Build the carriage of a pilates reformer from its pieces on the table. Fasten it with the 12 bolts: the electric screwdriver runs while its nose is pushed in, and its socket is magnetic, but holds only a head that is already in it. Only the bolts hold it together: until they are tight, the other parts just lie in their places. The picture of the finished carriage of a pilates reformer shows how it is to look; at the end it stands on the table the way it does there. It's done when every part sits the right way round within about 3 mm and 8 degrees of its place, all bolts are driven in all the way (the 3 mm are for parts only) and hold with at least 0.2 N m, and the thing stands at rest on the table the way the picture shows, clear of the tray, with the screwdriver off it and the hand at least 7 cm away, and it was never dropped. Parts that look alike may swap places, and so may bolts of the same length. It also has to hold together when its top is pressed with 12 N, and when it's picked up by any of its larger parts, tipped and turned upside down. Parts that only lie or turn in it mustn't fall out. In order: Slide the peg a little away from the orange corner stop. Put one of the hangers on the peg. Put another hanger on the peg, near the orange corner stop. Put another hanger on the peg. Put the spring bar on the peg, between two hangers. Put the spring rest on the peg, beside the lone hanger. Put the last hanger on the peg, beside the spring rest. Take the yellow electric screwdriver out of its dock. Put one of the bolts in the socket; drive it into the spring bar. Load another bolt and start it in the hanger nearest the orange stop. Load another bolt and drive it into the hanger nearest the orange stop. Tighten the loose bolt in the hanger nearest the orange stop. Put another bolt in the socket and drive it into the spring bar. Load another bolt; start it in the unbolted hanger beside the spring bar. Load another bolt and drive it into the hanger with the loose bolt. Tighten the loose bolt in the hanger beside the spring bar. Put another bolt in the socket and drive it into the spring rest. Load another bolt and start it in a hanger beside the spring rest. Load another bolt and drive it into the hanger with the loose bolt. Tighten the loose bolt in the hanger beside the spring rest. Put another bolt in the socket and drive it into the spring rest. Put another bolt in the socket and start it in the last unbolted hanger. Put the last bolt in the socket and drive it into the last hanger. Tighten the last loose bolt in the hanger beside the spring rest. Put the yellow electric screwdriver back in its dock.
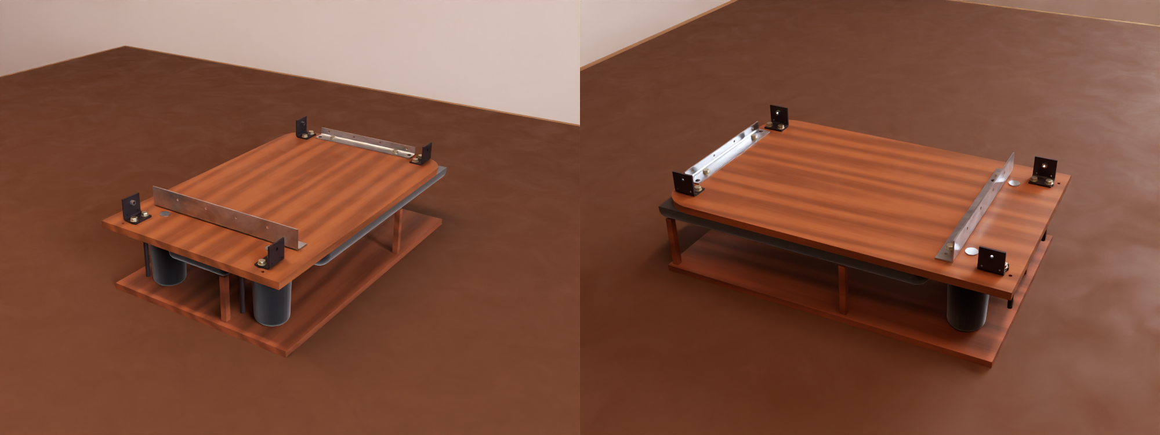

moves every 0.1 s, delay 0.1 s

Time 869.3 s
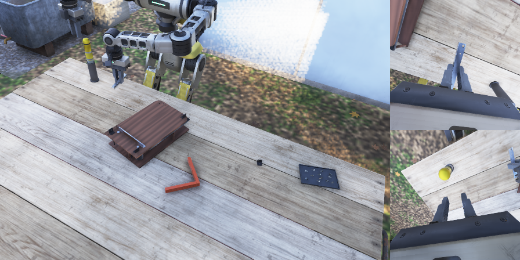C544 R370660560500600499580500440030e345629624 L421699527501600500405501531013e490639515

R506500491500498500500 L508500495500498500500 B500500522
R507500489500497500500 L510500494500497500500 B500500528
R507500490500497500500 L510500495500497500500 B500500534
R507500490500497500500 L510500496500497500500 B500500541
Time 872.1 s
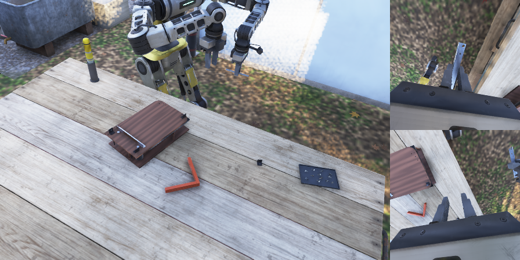C544 R526660512501600499567500575030e459629495 L563699560500600501461501408013e586639627

R492500496500502500500 L495500493500502499500 B500500543
R491500495500502500500 L495500493500503499500 B500500537
R490500495500503500500 L494500491500503500500 B500500531
R490500495500503500500 L495500491500503500500 B500500525
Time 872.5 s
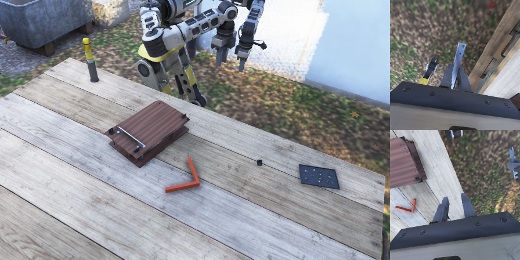C544 R535660517501600499560500580030e470629493 L567699567501600501469501405013e583639636

R489500494500503500500 L494500491500503500500 B500500518
R489500494500503500500 L494500491500503500500 B500500511
R489500493500503500500 L494500490500503500500
R489500494500503500500 L494500490500503500500
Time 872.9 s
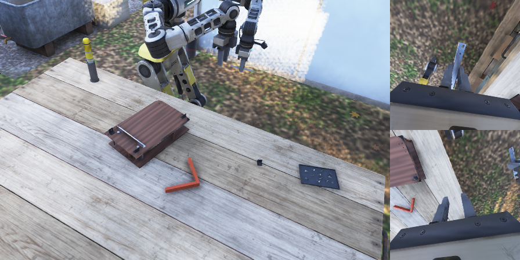C544 R534660516501600499561500579030e470630492 L567699566501600501468501405013e581639636

R491500496 L496500493500502500500
R495500497500501500500 L498500496
hold
hold
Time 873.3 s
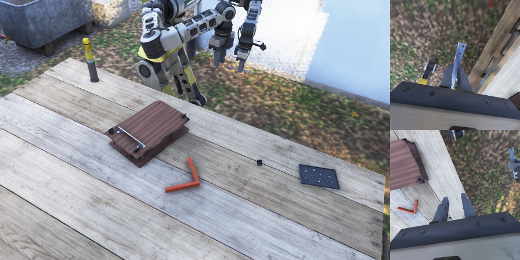C544 R531660515501600499563500578030e467630492 L566699564501600501466501406013e580639634

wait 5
B501500500
B506500500
B513500501
B521500501
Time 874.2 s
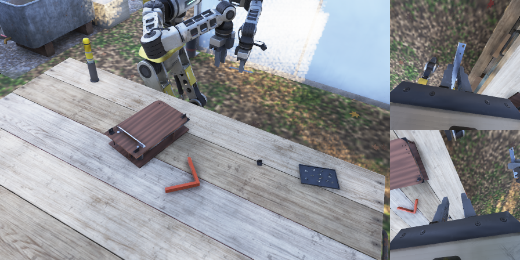C544 R533660514501600499562500578030e469630490 L568699563501600501466501406013e582639633

B529500501
B537500501
R502501500 B543500502
L501501500 B549500502
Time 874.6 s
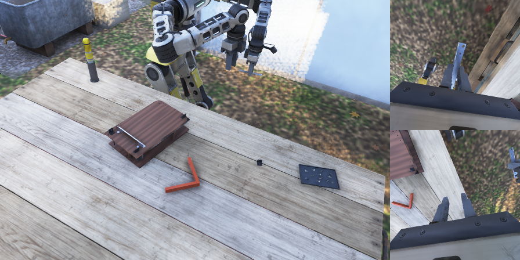C544 R548660507501600499562500578030e483630483 L582699556501600501467501406013e596639626

L501500501 B554500502
B559500502
B563500502
B566500502
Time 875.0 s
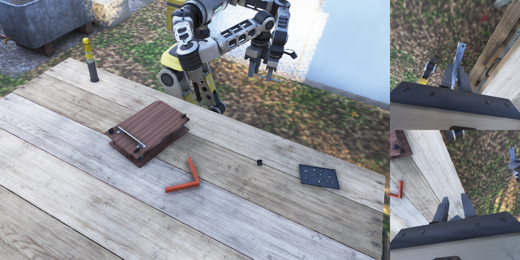C544 R571660495501600499562500579030e507630471 L605699545501600501467501406013e618639615

R501500500 B568500503
B569501503
B570501503
L500500501 B570500503
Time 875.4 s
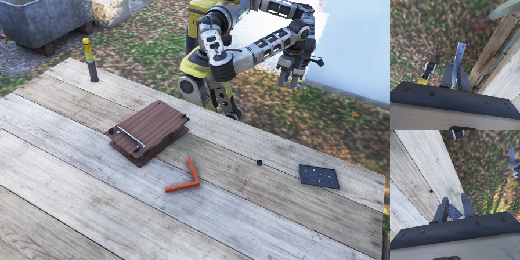C544 R599660481501600499561500579030e535630457 L632699531500600501468501405013e645639601

L500500500 B569500502
B567500502
B564500502
B560500503
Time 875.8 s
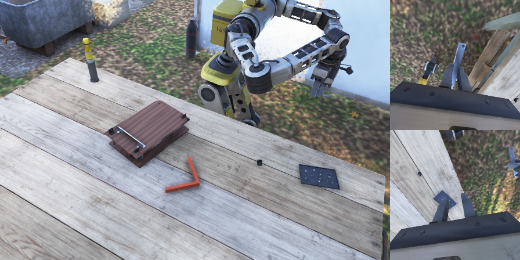C544 R626661468501600499560500580030e563630443 L659699518500600501469501405013e671639588

B556500502
B551500502
R499500500 B545500502
B538500502
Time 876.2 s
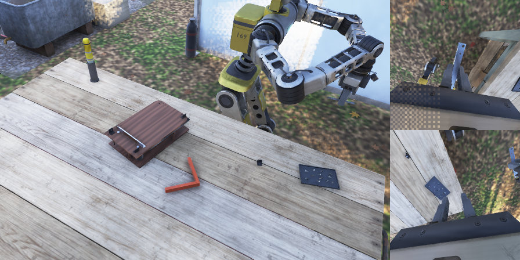C544 R647661458501600499560500580030e584630433 L680699509500600501469501405013e692639579

L499500500 B531500501
B524500501
R498499500 B516500500
L499499499 B508500500
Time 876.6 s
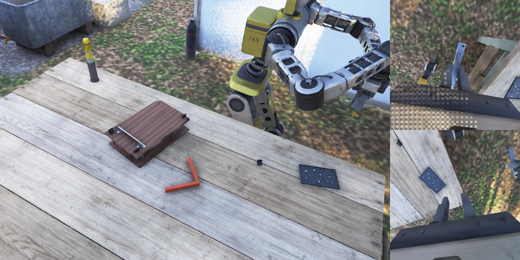C544 R657661453501600499560500580030e594630427 L690699504500600501470501405013e701639574

hold
R499500500 L499499500
hold
hold
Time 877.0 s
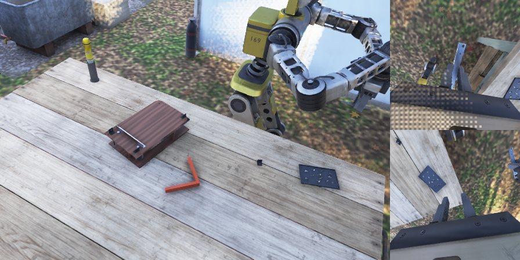C544 R657660453501600499560500580030e594630427 L690699503501600501470501405013e702639573

hold
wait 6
B500500497
R497500499500501500500 L499500498500501500500 B500500492
R494500496500502500500 L497500494500502500500 B500500485
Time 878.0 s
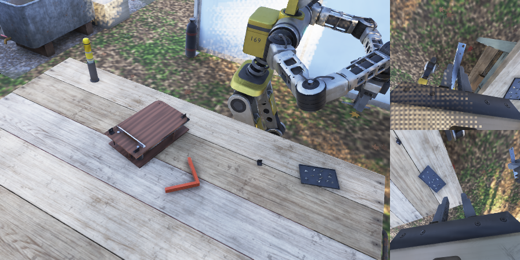C544 R657661452501600499560500580030e592630427 L690699503500600501469501405013e702639572

R491500494500502500500 L494500492500502500500 B500500478
R489500494500502500500 L493500491500503500500 B500500471
R488500495500503500500 L494500491500503500500 B500500465
R489500496500503500500 L494500491500503500500 B500500459
